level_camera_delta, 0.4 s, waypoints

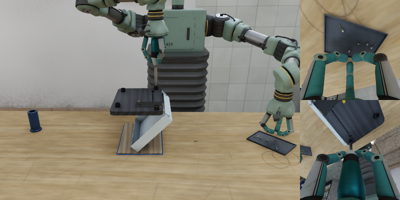R 25 219 989, 3 100 2, -38 -1 92, 22, tips 0 -19 146, 20 12 147, -13 8 146. L 479 484 857, 5 100 9, -100 4 8, 12, tips 0 14 133, 12 -7 132, -12 -7 133. Base. Camera 515, 0 37 93, 100 1 0

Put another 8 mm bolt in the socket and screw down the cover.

R501499500500500500485t500526484i468479476m529483477 L502514500501499498501t500499500i500500500m500500500 B500500500
